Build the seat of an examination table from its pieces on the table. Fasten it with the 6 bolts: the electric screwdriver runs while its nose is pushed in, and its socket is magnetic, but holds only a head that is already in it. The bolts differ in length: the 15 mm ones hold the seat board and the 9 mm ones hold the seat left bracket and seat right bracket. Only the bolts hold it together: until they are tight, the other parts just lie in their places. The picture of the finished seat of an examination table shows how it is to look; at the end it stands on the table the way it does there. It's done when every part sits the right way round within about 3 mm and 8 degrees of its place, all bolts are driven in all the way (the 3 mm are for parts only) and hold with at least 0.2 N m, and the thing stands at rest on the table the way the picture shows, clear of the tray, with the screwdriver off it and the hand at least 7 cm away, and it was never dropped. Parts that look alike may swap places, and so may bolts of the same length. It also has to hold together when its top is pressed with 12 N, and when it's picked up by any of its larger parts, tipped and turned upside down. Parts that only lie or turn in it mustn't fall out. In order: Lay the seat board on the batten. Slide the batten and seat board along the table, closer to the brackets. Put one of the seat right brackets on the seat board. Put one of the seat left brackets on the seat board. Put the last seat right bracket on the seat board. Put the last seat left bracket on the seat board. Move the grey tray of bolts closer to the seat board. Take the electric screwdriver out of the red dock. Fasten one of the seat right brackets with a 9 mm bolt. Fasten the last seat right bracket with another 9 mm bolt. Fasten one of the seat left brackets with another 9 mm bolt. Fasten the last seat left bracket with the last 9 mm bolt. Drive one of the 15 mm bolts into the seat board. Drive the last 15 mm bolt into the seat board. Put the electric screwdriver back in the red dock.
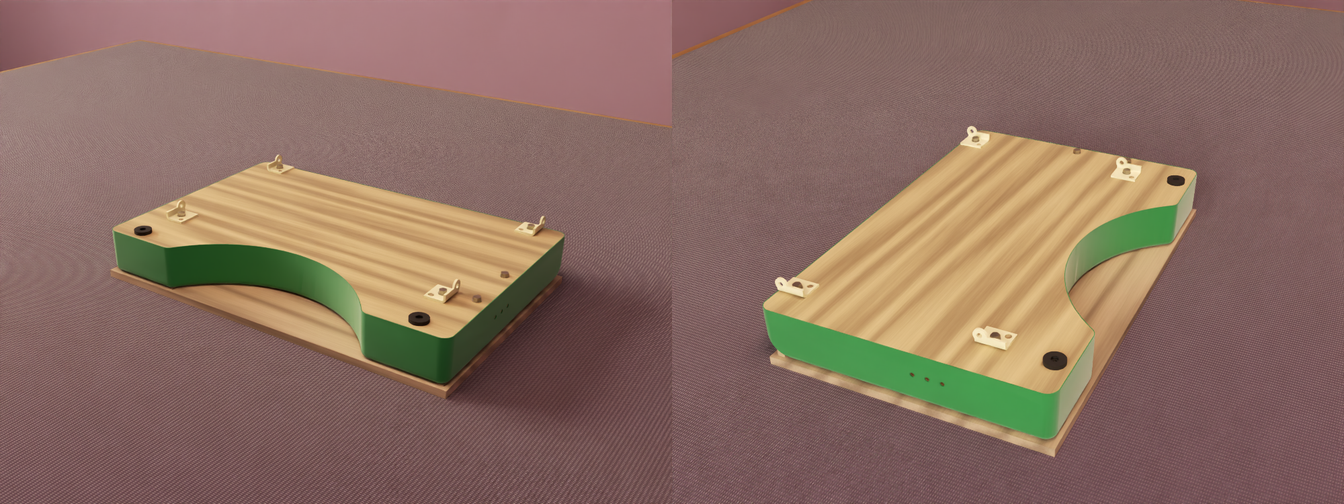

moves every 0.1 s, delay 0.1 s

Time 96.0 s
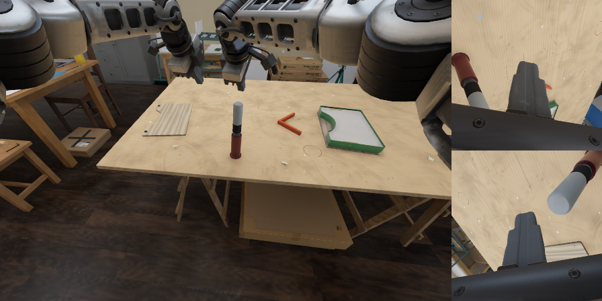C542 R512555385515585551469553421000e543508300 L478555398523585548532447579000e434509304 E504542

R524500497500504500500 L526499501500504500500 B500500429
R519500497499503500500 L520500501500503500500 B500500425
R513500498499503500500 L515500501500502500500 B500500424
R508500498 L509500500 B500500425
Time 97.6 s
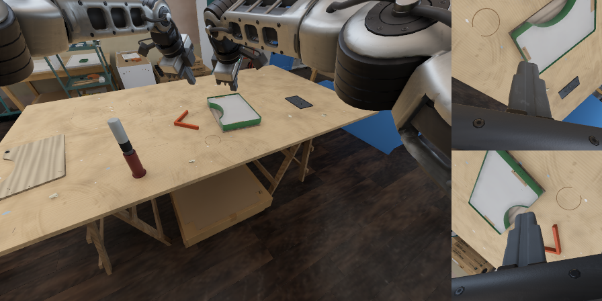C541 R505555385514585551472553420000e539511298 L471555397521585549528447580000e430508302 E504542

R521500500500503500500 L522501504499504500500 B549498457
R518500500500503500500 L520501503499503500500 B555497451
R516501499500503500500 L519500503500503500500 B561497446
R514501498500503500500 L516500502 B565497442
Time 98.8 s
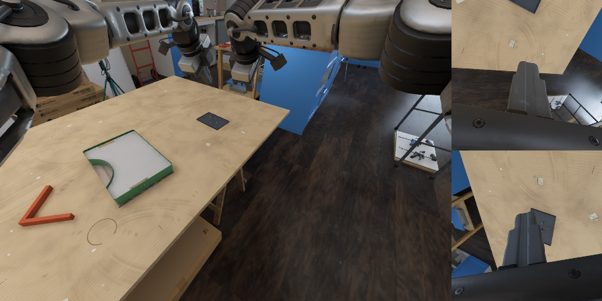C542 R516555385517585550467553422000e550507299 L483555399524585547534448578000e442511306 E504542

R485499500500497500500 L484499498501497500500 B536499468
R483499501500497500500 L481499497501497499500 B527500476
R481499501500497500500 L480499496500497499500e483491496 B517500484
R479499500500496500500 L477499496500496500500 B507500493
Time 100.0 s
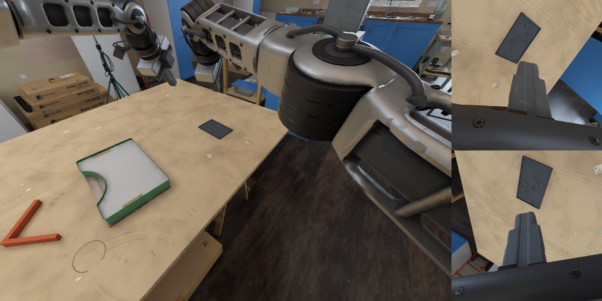C542 R489556384507585553481553417000e527519295 L453555393516585551520447582000e421504301 E504542

R400019427584451597500e496356424 L479499494500497500500 B500500572
Re493383428 L483498493500498500500 B500500576
R592089497594539582500e497433455 L486502495499498500500e490500495 B500500579
R624499524494507444500e496512511 L491498498500498500500e492491497 B500500580
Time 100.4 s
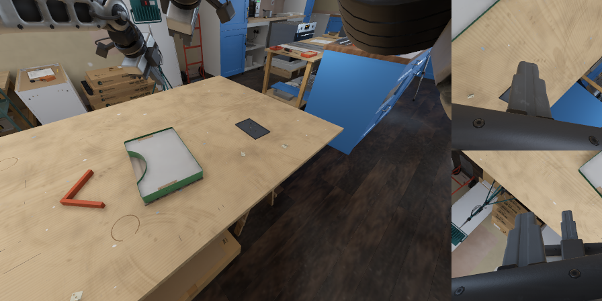C542 R474512383477565573475569432000e531494287 L445552391514585551516447583000e416501298 E504542

R499861395420474434500e491662552 L495496497e491490500 B500500580
R443979373396455420500e463663543 L495505500498498500500 B500500498
Re463662542 B501500502
R476991348380461429500e492702555 L490504497498497500500e498502500
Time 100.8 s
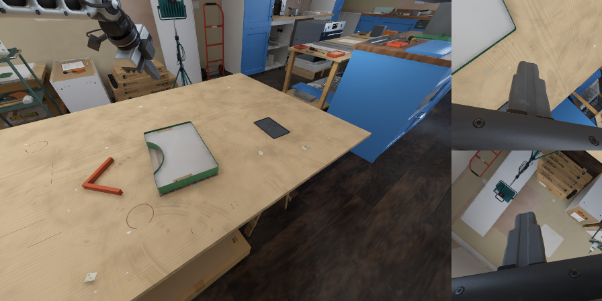C542 R487476385480544587455575452000e527488282 L443549390514585552515447583000e413498293 E504542

R464932389405466432500e492665555 L486504496 B500500506
R459944376399462433500e493675555 L486505497e495501498
R461953372403459425500e494653554 B500500506
R443948363404454426500e493677554 L486505497498497500500e495501498
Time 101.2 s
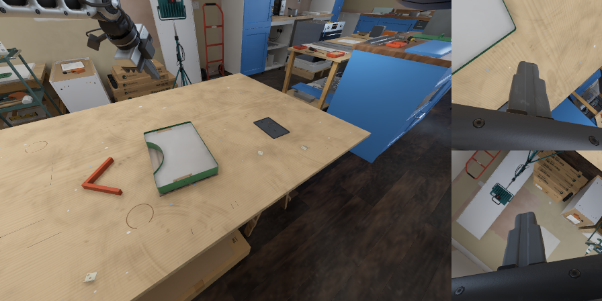C542 R487477385480545587456575451000e528489283 L443548390514584552515447583000e413498293 E504542

R463928390407467432500e493666554 B500500505
R458946369399461432500e493677553 L487505497498497500500e495501498
R496999300361458425500e492728545 B500500505
R471965360390463432500e493689552 L487505497498497500500e495501498 B500500500
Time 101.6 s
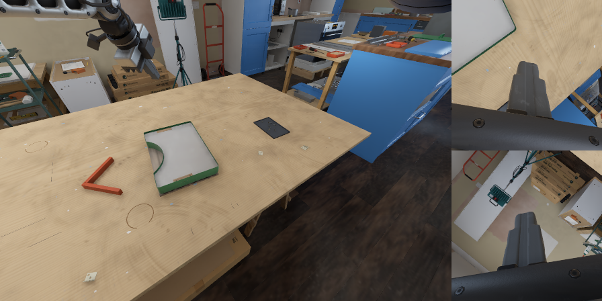C542 R487478385480547586457575449000e528489284 L443548390514584552515447583000e414498293 E504542

Re493688551
Re493688551 L487505497498497500500e495500498
R470960361392463433500e493687551
Re493687551 L487505497498497500500e495500498
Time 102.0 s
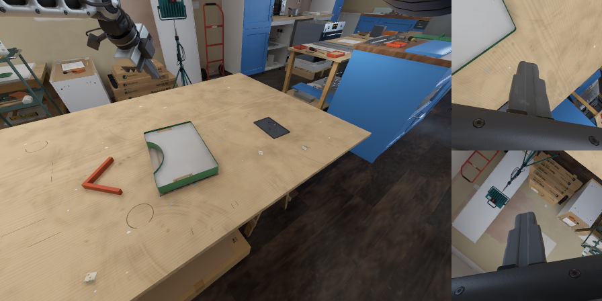C542 R487480385480548585457574448000e528490284 L443548390514584552515447583000e414498293 E504542

R470957361e493674551
Re493674551 L487505497498497500500e496501498
R500499500500500500500 L500500500500500500500
hold
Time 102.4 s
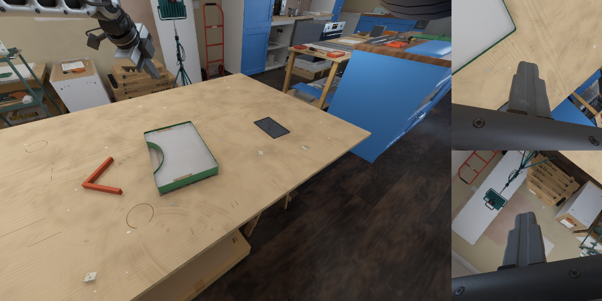C542 R487480386480549585458574447000e528490284 L443548390514584552515447583000e414498293 E504542

hold
hold
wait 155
R501502500
R506509502497500498500
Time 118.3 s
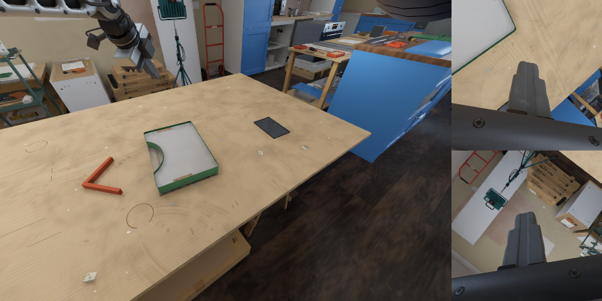C542 R488480386480549585457574447000e528491285 L443548390514584552515447583000e414498293 E504542

R517520504493501497500
R527534506488500495500
R535546505485499493500
R541556501481498492500
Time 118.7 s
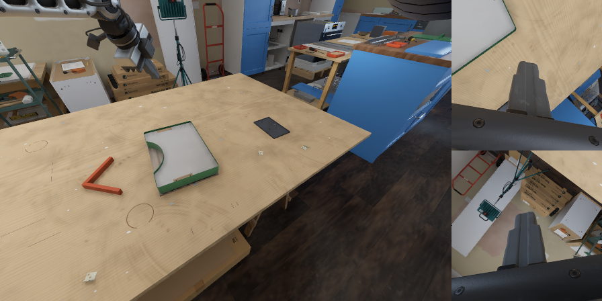C542 R494488387483558580461570441000e531491286 L443548390514584552515447583000e414498293 E504542

R545561494478496491500e536502511
R546566486476493491500
R546564477476490491500e545506509
R544560468476488491500e547509507
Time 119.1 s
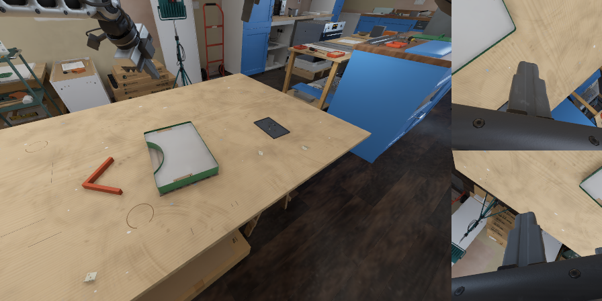C542 R515518384488584553476550416000e552491291 L443548390514584552515447583000e414498293 E504542

R541553462477485491500e548511505
R539545458479482492500e549512502
R537536457482481494500e548514498
R535528457485481495500e546516495
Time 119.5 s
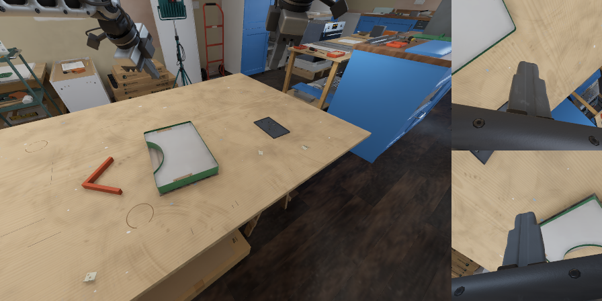C542 R531538370491596525499525403000e568494293 L443548390514584552515447583000e414498293 E504542

R533520459488481495500e543516492
R531514462491482495500e538515491
R529510467493484495500e533514490
R526506472495487496500e528513490
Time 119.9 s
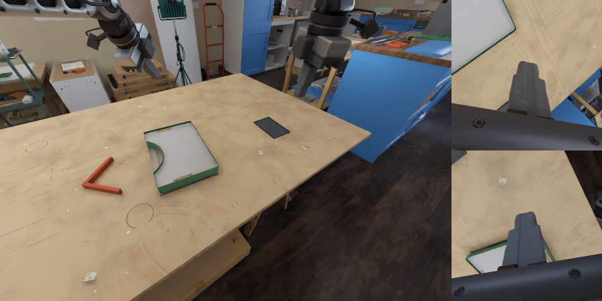C542 R546547353495600506528507404000e587501290 L443548390514584552515447583000e414498293 E504542

R521503478497490497500
R516502484498492497500e516508492
R511501489499495498500
R505501495499497499500
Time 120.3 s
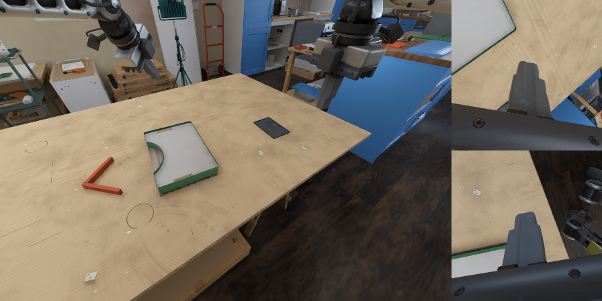C542 R556549343500600500545500410000e599506285 L443548390514584552515447583000e414498293 E504542

hold
R499500500
hold
hold
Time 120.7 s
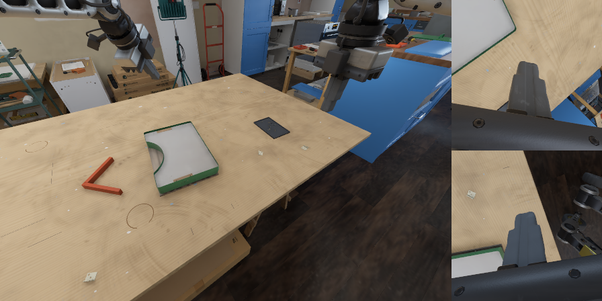C542 R557549342500600500546500411000e599506285 L443549390514584552515447583000e414498293 E504542

hold
R500500500
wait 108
R495496502503501502500 L499498495499498500500
R486490505508502504500 L498496488497496500500e492498494
R476482509515504507500 L496491478495493499500e486497490
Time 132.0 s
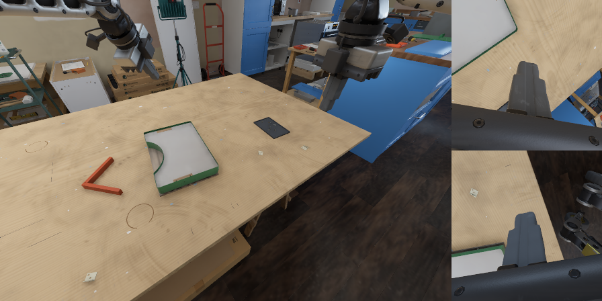C542 R555548342498600503545504411000e599506284 L443548389513585551514448584000e413497293 E504542

R467476514520505509500 L495489470494489499500e483496486
R463473516523505511500 L495485464493487499500e482496485
R462472515523505512500 L495483460492485499500e482496484
R469477512518504510500 L495482457491484499500
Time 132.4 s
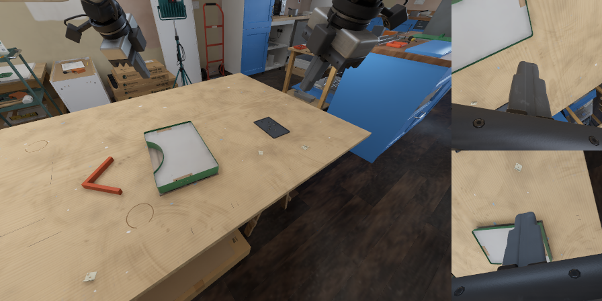C542 R539536349484592537534540415000e600502282 L441541373505590544495457590000e404495285 E504542

R478483509513503507500 L495483456491484500500
R488491505507501505500 L495484459492485501500
R496496502503500502500 L495486464494487501500
L496489472495490501500
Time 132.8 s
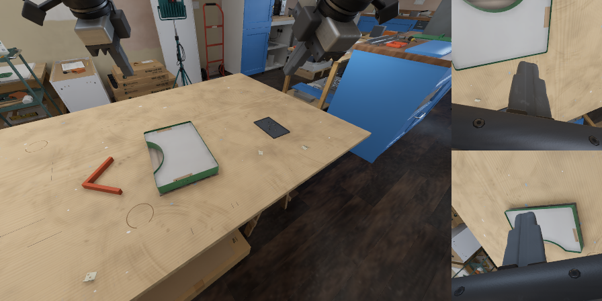C542 R533531351478585548528553420000e600501282 L439535358497593535477465591000e401491279 E504542

R500501500500500500500 L497493480496492500500
L498497488
hold
R500500500
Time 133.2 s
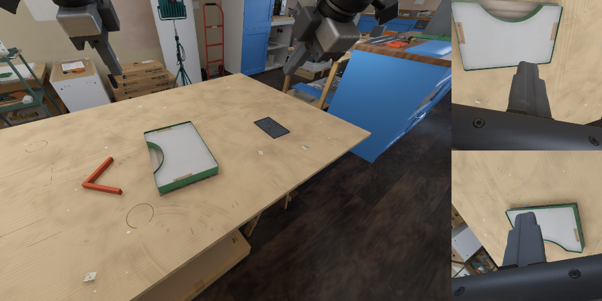C542 R533532351478585548528553420000e600501282 L438532350494595531469469590000e400488275 E504542

hold
hold
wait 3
R500505500 L500505500
R500514500e500514500 L500513500e502511500
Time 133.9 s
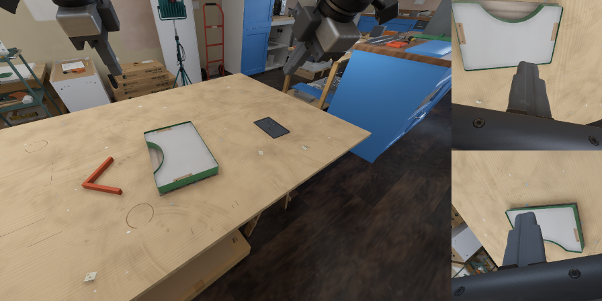C542 R533532351478585548528553420000e600501282 L438532350494595531469469590000e400488275 E504542

R500521500e500523500 L500520500e503520500
R501522500e499524499 L500522500e503524500
R500516500e499519499 L500517500e502520500
R500509500 L500510500
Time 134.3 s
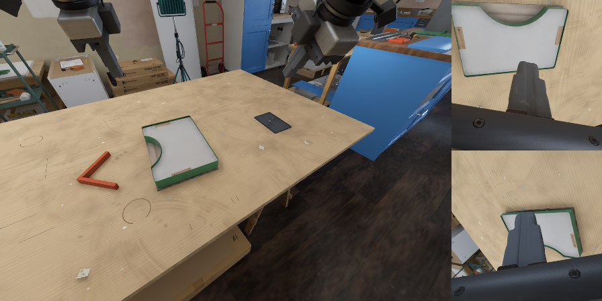C542 R533532351478585548528553420000e600501282 L438533350494595531469469590000e400487275 E504542

hold
hold
hold
hold
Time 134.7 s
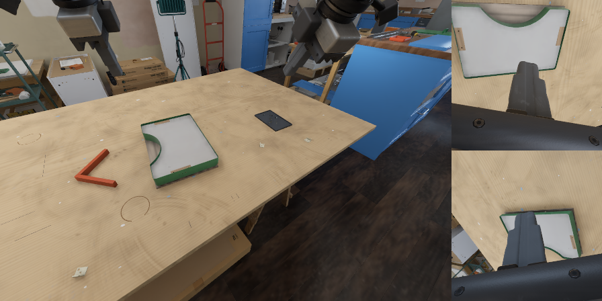C542 R533532351478585548528553420000e600502282 L439533350494595531469469590000e400488275 E504542

L500500500
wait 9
B500500498
R503500499500501500500 L504500502 B500500489
R512500497500503500500 L513500505500502501500 B500500473
R524500493500505500500 L524500510500505501500 B500500455
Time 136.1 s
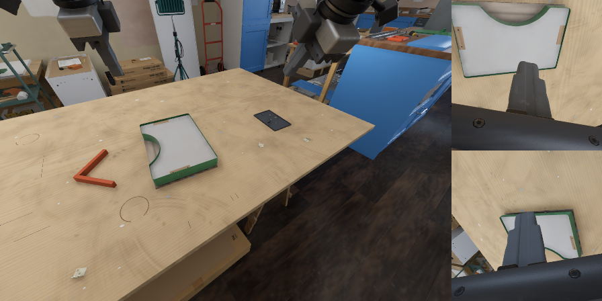C542 R533532351479585548528553420000e601502282 L439533350494595531469469590000e400488275 E504542

R531500491500506500500 L531500512500507500500 B500500443
R528500491500506500500 L529500510500506500500 B500500438
R518500493500504500500 L519500506500504500500 B500500439
R506500497 B500500447
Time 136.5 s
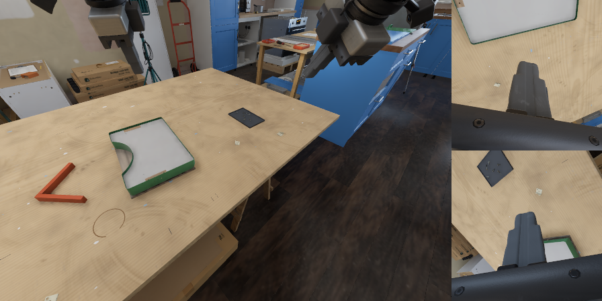C542 R544532348483585550521553418000e607503276 L450533355496595531477469592000e408487281 E504542

R493500502500499500500 L493500498500499500500 B500500460
R481500507500496500500 L480500493500496500500 B500500478
R472500509500494500500 L470500490500494499500 B498500492
R472500508500494500500 L471500490500494499500 B494500494
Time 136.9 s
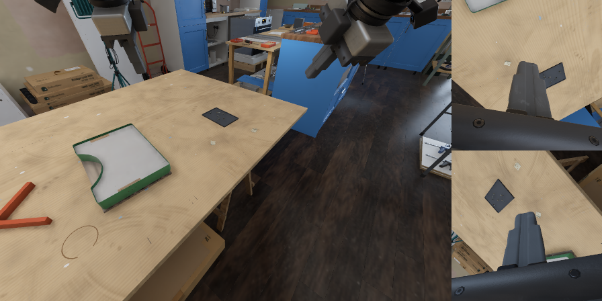C542 R542532349482585550522553418000e606503277 L448533354495595531476469592000e406487281 E504542

R484500504 L484500493 B487500487
R501499500500500500500 L501500498 B479500478
R512499496500502500500 L512499503500502501500 B472501470
R515499494500503500500 L515499505500503501500 B466501463
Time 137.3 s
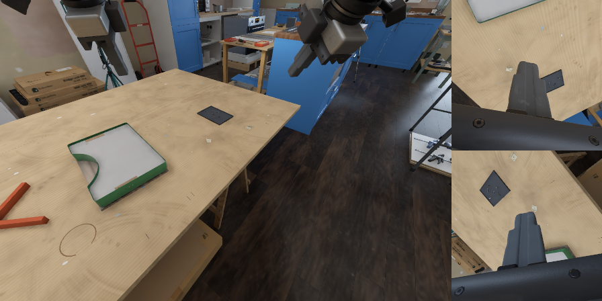C542 R537532350480585549526553419000e604503277 L442533352495595531471469591000e403488277 E504542

R515500495500503500500 L515500505500503500500 B460502457
R515500495500503500500 L516500505500503500500 B454502451
R514499494500503500500 L515499504501503500500 B449503445
R514499495500503500500 L515499504501503500500 B444503440
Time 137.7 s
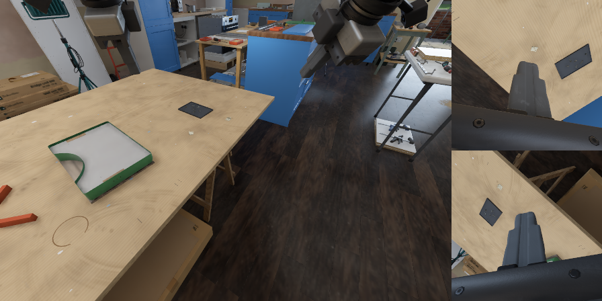C542 R542532349481585549523553418000e606504277 L448533354495595530475469592000e406487280 E504542

R513500495500503500500 L513500504500503500500 B439503435
R511500495500503500500 L512500503500503500500 B436504431
R510499495 L511499502 B433505427
R507500497500501499500 L509500502500501499500 B431505425
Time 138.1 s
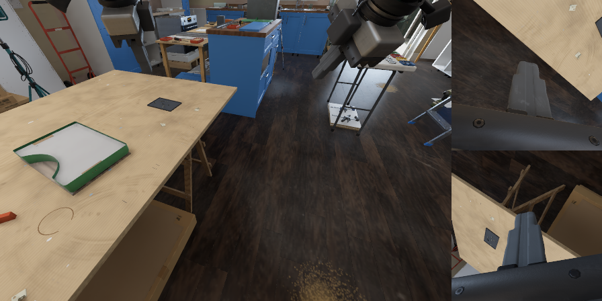C542 R548532347483585550519553417000e610505274 L454533356497595531479469593000e410487283 E504542

R506500497500501499500 L507500502500501499500 B429505423
R505500498500502500500 L505500501501502500500 B428505422
R503499498 L503500500 B427505422
R501499499 L502500500 B428505422
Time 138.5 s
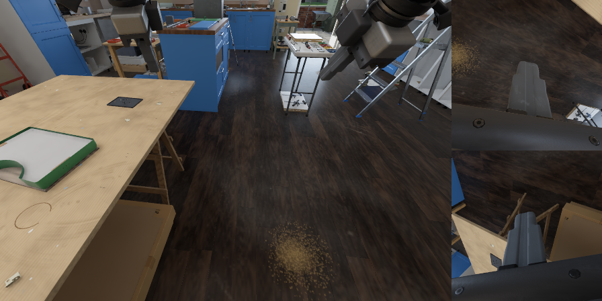C542 R551532346485585551517553417000e611505272 L457533357498595531481469593000e412487285 E504542

L500500501 B429505423
R499500501 L498500501 B431505425
R496500501500499500500 L496500499500499500500 B433505428
R494500502 L494500498 B436504431
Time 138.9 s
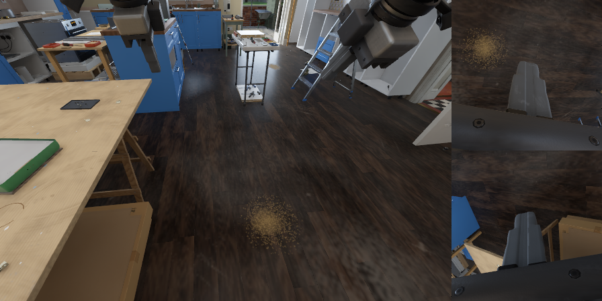C542 R551532346485585551517553417000e612505272 L458533357498595531481469593000e412487285 E504542

R493500503500499499500e495495502 L492500498500499500500 B439503435
R492500504500498499500 L491500498500498500500e496499495 B444503440
R490500504500498500500 L489500498 B449503445
R489501504500498500500 L488500498500498499500 B455502450
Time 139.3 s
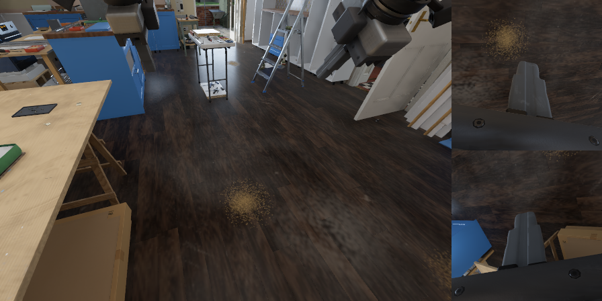C542 R549531347484585551519553417000e610504273 L455532356497595531480469593000e411486284 E504542

R488501505500498500500 L487501497500497499500 B460502457
R487500505500498500500 L487501496500497500500 B466501464
R485500505499497500500 L484501496500497500500 B472501471
R486500505499497500500 L484501496499497500500 B480500477
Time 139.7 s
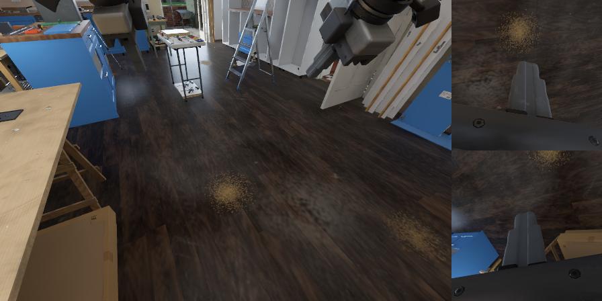C542 R544532348482585550522553418000e607503276 L450532354496595532476468592000e407487281 E504542

R486501506500497500500 L484500495499497500500 B487500485
R484501506500496500500 L485500495500497500500 B494500493
R483501505500496500500 L484501494500497500500 B498500500
R484500505500497500500 L483501494500497500500 B500500506
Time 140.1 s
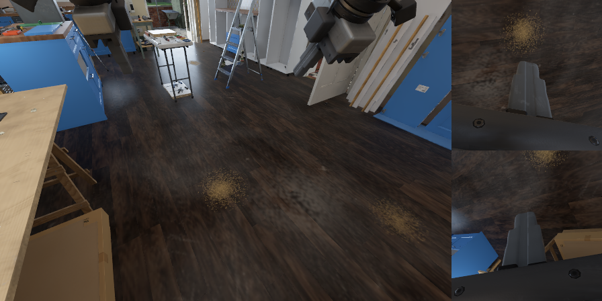C542 R537532350480585549526553419000e603502280 L443532352495595531472469591000e402488278 E504542

R486500504500497500500 L485500494500497500500 B500500512
R486499503500497500500 L486500493500497500500 B500500518
R487500503500497500500 L487500493500497500500 B500500524
R487500503500497500500 L488500494500497500500 B500500530
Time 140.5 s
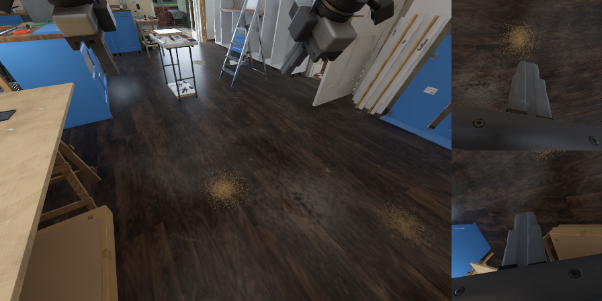C542 R530532352477585547530552420000e597502285 L435532349493595531467469589000e396490272 E504542

R488500503500497500500 L489500495500497500500 B499500535
R488500502 L488500494499497500500e495499493 B499500540
R489500502501498500500 L489500494 B500500545
R489500502501497500500 L490500494500498500500 B500500550
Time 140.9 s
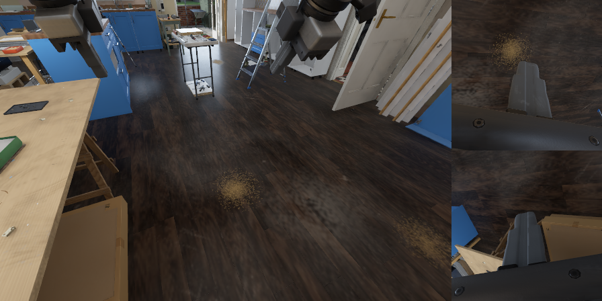C542 R525532353476585547533552422000e593501288 L431532346492595530463469588000e393490268 E504542

R489501502 L490501495500497500500 B500500555
R489500501500498500500 L490499494 B500500559
R490499502500498500500 L490499494500498500500 B500500563
R491500502500498500500 L491500495500498500500 B500500567
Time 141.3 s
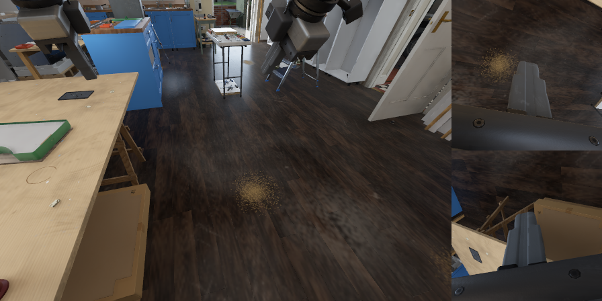C542 R521532353474585546536553423000e592501288 L427532344491595530461469587000e392491268 E504542

R491500501500498500500 L492500496500498500500 B500500571
R492500501500498500500 L493500496500498501500 B500500574
R493500501 L493500495500498501500 B500500577
R493500501500499500500 L494500496 B500500579
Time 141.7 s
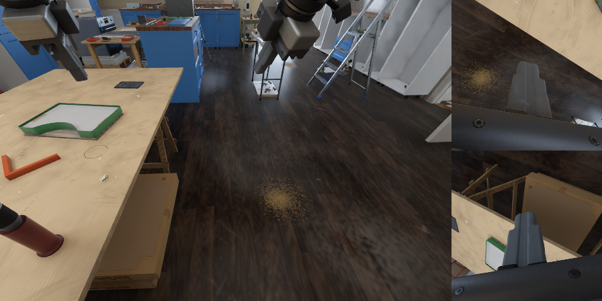C542 R517532354473585545538552424000e589501289 L423532342490595530458469585000e390492266 E504542

R494499500500499500500 L494500497500499500500 B500500581
R495500500500499500500 L496500497500499500500 B500500583
R496500500501499500500 L497500497500499500500 B500500585
R496500501 L497500498 B500500585
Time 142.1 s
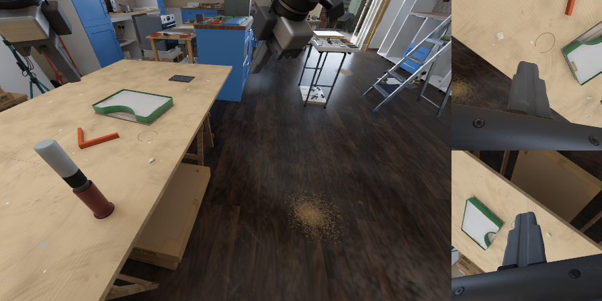C542 R514532354472585544539552424000e585501293 L421532340489595530457469584000e387493260 E504542

R497500501500499500500 L497500498500499500500 B500500586
B500500586
L499500499 B500500586
B500500585
